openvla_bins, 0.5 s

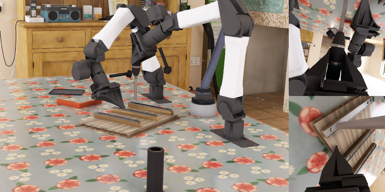R -84 37 1827, 43 88 -22, 50 -43 -75, 0. L -30 -132 1815, -64 35 68, -68 15 -72, 34. Camera 473, 2 -97 -22

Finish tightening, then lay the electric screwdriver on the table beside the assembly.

128 128 128 128 128 128 0 128 126 128 128 128 128 82
